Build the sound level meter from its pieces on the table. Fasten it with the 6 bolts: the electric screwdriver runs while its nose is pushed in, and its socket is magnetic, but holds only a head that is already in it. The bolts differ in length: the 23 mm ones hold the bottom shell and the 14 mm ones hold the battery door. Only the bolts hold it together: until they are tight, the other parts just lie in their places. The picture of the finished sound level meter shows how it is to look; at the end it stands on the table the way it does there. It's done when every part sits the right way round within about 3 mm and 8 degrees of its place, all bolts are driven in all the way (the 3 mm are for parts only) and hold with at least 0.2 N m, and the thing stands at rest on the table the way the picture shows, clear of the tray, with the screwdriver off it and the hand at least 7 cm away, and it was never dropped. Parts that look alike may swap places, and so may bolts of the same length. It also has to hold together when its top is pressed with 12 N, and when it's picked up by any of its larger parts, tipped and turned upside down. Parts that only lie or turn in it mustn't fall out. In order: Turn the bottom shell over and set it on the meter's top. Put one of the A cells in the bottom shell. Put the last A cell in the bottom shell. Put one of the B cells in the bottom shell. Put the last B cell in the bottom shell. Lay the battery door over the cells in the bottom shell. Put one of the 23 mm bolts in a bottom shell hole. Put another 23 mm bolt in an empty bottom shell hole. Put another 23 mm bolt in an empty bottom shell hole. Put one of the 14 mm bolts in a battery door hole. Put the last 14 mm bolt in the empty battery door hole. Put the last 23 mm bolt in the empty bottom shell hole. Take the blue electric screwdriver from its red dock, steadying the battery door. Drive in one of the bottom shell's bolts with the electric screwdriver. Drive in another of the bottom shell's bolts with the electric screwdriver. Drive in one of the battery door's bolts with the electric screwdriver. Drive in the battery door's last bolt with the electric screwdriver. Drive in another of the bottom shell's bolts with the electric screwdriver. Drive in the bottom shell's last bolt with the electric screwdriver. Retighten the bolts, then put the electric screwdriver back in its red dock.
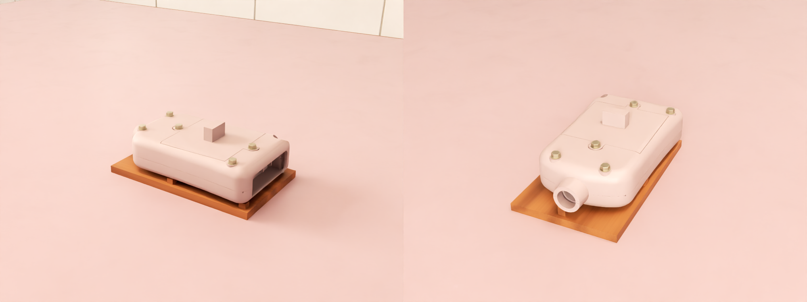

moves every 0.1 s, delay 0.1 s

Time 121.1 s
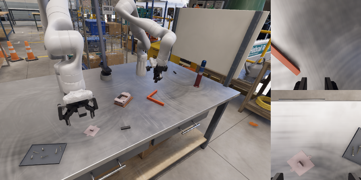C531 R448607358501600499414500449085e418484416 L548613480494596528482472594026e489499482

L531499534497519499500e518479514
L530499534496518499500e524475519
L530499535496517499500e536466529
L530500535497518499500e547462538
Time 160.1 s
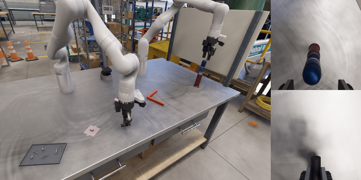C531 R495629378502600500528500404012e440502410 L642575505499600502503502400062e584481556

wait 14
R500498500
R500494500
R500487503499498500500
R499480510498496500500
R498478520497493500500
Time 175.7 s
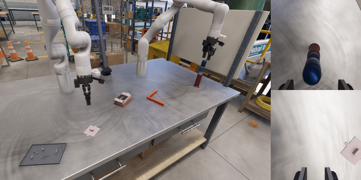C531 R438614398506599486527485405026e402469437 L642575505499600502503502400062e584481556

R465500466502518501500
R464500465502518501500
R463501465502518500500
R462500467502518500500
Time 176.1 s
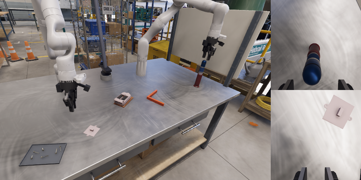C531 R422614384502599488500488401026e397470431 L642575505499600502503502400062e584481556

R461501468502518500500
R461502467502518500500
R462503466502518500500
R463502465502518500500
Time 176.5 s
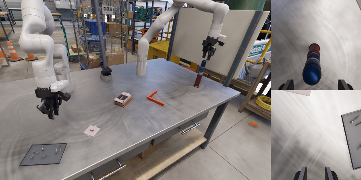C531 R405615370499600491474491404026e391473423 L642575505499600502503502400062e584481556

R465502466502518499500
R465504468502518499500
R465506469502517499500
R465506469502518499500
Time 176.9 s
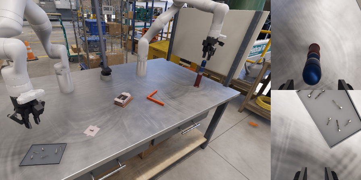C531 R392616359499600494452495413026e387477416 L642575505499600502503502400062e584481556

R464507468502518499500
R465509468501518499500
R467511469501517499500
R470509470501515499500
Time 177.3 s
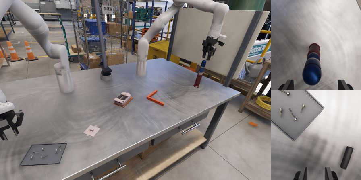C531 R376620346499600498430498429026e381484405 L642575505499600502503502400062e584481556

R476509475501512499500
R480511482500509499500
R489513489500506499500
R493511493500503500500
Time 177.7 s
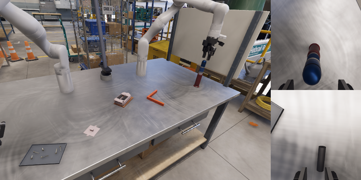C531 R366624337501600499419500441026e376492396 L642575505499600502503502400062e584481556

R498506496
R499502499
hold
hold
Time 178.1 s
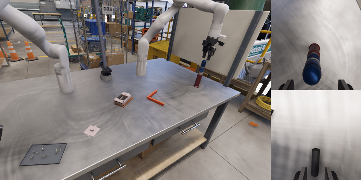C531 R365626335501600499418500442026e375494393 L642575505499600502503502400062e584481556

hold
hold
R500500500500501500500
hold
hold
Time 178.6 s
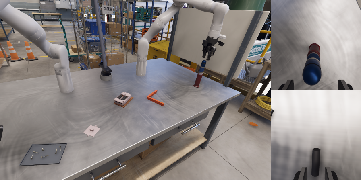C531 R365626335501600499418500443026e375494393 L642575505499600502503502400062e584481556

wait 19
R500503500500501500500
R500506500500502500500
R501511501500503500500
R502513501500503500500
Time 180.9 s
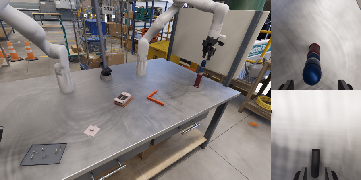C531 R365628335501600499417500445026e375495392 L642575505499600502503502400062e584481556

R502513501500502500500
R501510500
R500507500
R499505500
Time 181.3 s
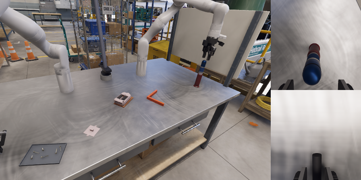C531 R366633336501600499415500447026e376497390 L642575505499600502503502400062e584481556

R499503500
hold
hold
R500500500500500500481
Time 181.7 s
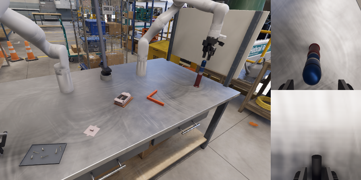C531 R366634336501600499415500447026e375498390 L642575505499600502503502400062e584481556

hold
hold
hold
R500499500
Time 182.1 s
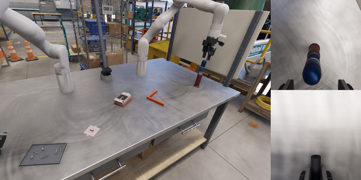C531 R366634336501600499415500447012e375498390 L642575505499600502503502400062e584481556

R499497500
R499494500
R500490499
R500489499
R500490499
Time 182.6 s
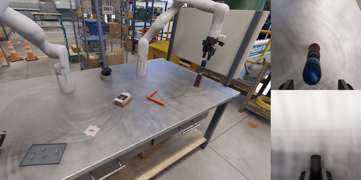C531 R365632336501600499415500447012e375497391 L642575505499600502503502400062e584481556

R500493500
hold
hold
hold
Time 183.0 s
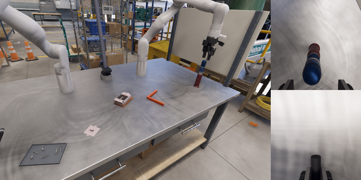C531 R365629335501600499415500447012e375495392 L642575505499600502503502400062e584481556

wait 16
R501498501
R502493502500501500500
R506488505500502500500
R514485512500503500500
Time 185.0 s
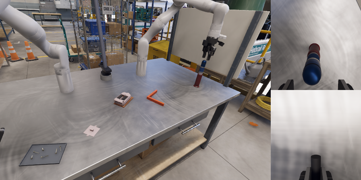C531 R366628336501600499415500447012e376495393 L642575505499600502503502400062e584481556

R523485520500505500500
R531484526500508501500
R536485531501509501500
R538489533501509501500
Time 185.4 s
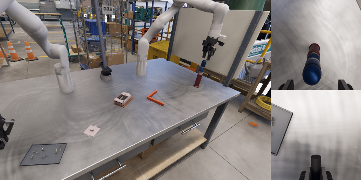C531 R377620345501600499410500456012e385485403 L642575505499600502503502400062e584481556

R538491534501510501500e528484525
R539493537501510500500
R539493538501510500500
R536494537501510500500
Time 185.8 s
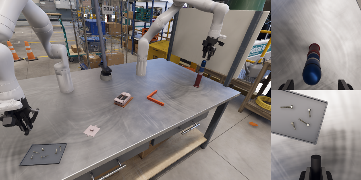C531 R394617360500600500405500470012e396478414 L642575505499600502503502400062e584481556

R536494536501510500500
R537496537501510500500
R539498538501509500500
R540499537501509501500
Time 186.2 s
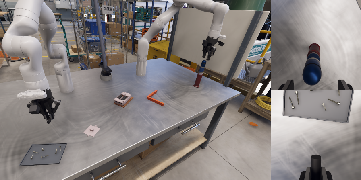C531 R409615374500600501401500483012e402475422 L642575505499600502503502400062e584481556

R541499535501510500500
R540499535501510500500
R539499535501510500500
R539500537502510500500
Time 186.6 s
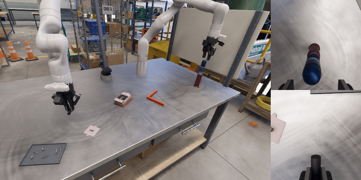C531 R426614389500600501400500497012e410473432 L642575505499600502503502400062e584481556

R539499537501510500500
R538500539501510500500
R538501539501510499500
R538503538501510499500
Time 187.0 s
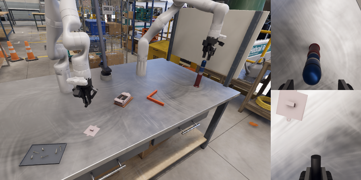C531 R446614407500600503401499515012e419472443 L642575505499600502503502400062e584481556

R539504536501509500500
R541504536501509500500
R540503536501510500500
R539504536501510499500
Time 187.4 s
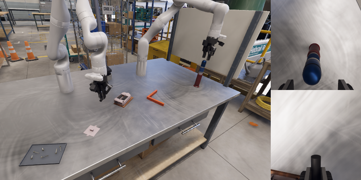C531 R463616423500600504404499529012e428474451 L642575505499600502503502400062e584481556

R538505534501510499500
R535508532501509499500
R531510528500508499500
R524511522500506500500
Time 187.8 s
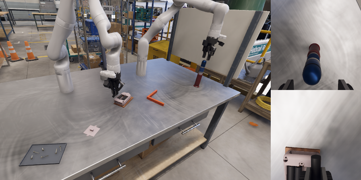C531 R479618437502600505409500543012e437478458 L642575505499600502503502400062e584481556

R518511515501504500500
R511511508501502499500
R506509504500501499500
R502504501
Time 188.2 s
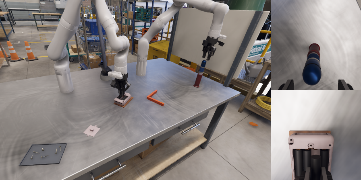C531 R486623442502600505412500547012e442481460 L642575505499600502503502400062e584481556

hold
hold
hold
hold
hold
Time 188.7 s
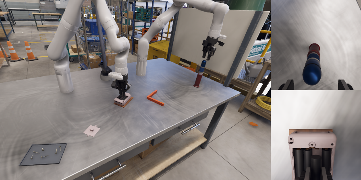C531 R487624442503600505412500548012e442481460 L642575505499600502503502400062e584481556

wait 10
R499503500
R499506500
R499507500
R500505500
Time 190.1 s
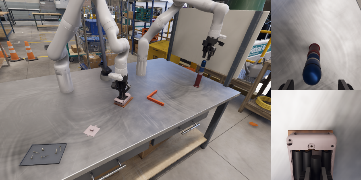C531 R486626442502600505412500548012e443482460 L642575505499600502503502400062e584481556

R499503500
R499501499
hold
R499501499
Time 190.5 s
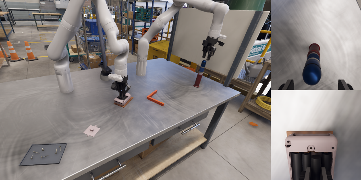C531 R486626442503600505412500548012e444482459 L642575505499600502503502400062e584481556

R499501499498500501500
R499502499497500502500
R500502499496500502500
R499503499496500502500
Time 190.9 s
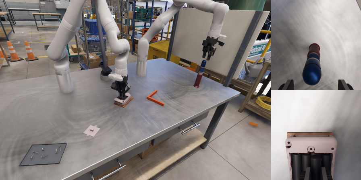C531 R486626442501600502412500548012e444483462 L642575505499600502503502400062e584481556

R499503498497500502500
R498504498
hold
hold
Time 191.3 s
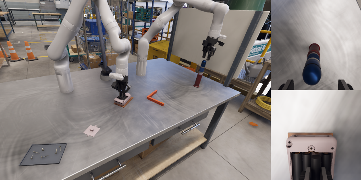C531 R486626442500600500412500547012e445483464 L642575505499600502503502400062e584481556

hold
R498504498
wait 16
R498503498
R498499498
R498492498
R500481499
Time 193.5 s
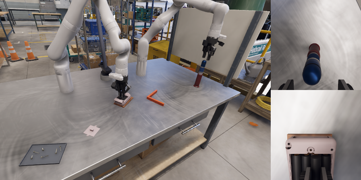C531 R485626441499600500412499548012e444482464 L642575505499600502503502400062e584481556

R501476499501500499500
R500482501504500499500
R501492501505500498500
R500507502504500498500
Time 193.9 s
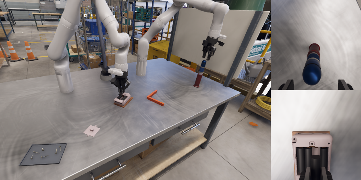C531 R485618441501600503412499548012e439479463 L642575505499600502503502400062e584481556

R500516502
R499517501501500500500
R500510501
R500504500
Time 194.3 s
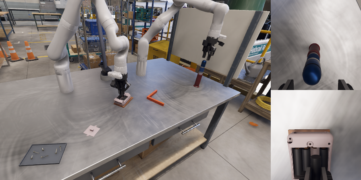C531 R486623442502600505412499548012e442481460 L642575505499600502503502400062e584481556

hold
hold
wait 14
R500501499
R500503498500500499500
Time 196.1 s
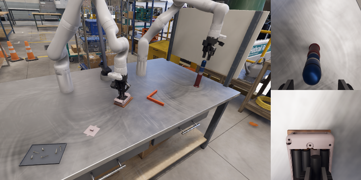C531 R486624442502600505412499547012e442481460 L642575505499600502503502400062e584481556

R499505499
R499505500
R500504501
R500502500
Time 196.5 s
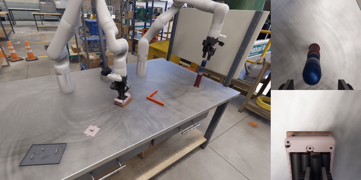C531 R485626442503600505412500547012e443482459 L642575505499600502503502400062e584481556

R500501500
hold
R501500499
R500500499499500501500
R500501498497500502500
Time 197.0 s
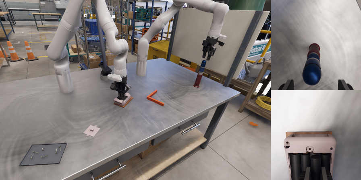C531 R485626441503600505412500548012e443482459 L642575505499600502503502400062e584481556

R500502499496500502500
R500501499496500502500
R500501500497500501500
hold
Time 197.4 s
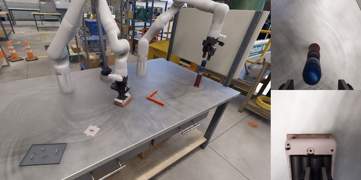C531 R485627441500600501412500548012e445483463 L642575505499600502503502400062e584481556

R499500499
R499500499
hold
R500500500
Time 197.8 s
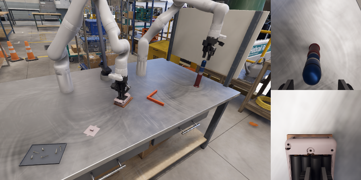C531 R485627441500600500412500547012e445483464 L642575505499600502503502400062e584481556

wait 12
R500500500500500500515
R500500500500500500505
hold
hold
R500499500
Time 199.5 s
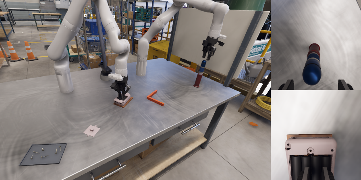C531 R485627441500600500412500548017e445483464 L642575505499600502503502400062e584481556

R500496500
R501492500
R501488500
R500487500
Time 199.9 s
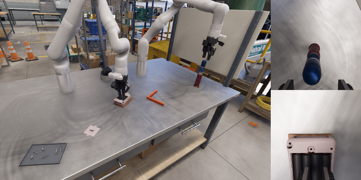C531 R485625441500600500412500548017e444482464 L642575505499600502503502400062e584481556

R500489500
R500493501
hold
R500499500
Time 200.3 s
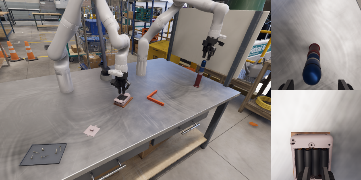C531 R485620441500600500412500548017e441480465 L642575505499600502503502400062e584481556

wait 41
R500500499500500500540
R499496498500500500540
R498492495500500500540
R494488485500499500538
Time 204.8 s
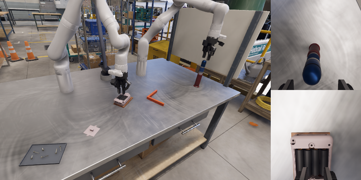C531 R485620441500600500412500547034e441480465 L642575505499600502503502400062e584481556

R489488474
R484489464500499500500e491495486
R480492459
R478495454500499501500
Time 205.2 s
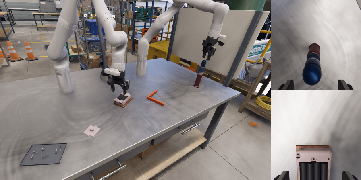C531 R479615429500600499411500546072e436477459 L642575505499600502503502400062e584481556

R479497453500498500500
R478501453500498500500
R478503452
R479506452500499500500
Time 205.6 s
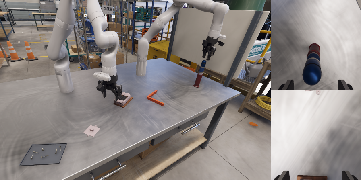C531 R471614411500600499410500544072e434477450 L642575505499600502503502400062e584481556

R479509452499498500500
R478514454
R479517456500499500500
R480522461500499500500
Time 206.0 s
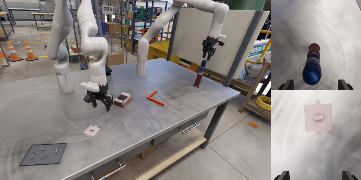C531 R460619388500600499409500542072e433483433 L642575505499600502503502400062e584481556

R485524467499499500500
R489524477499499500500
R492521486
R496517494
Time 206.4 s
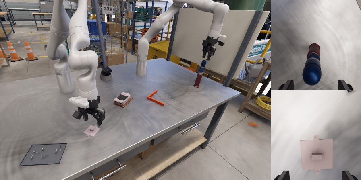C531 R453629376499600499409500540072e434489421 L642575505499600502503502400062e584481556

R499511498
R500506499
hold
hold
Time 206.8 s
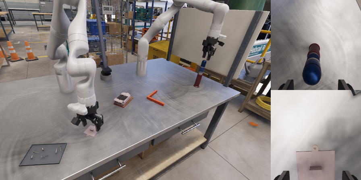C531 R453633375499600499409500540072e435491419 L642575505499600502503502400062e584481556

hold
hold
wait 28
R500500500500499500460
R500501501500498500500
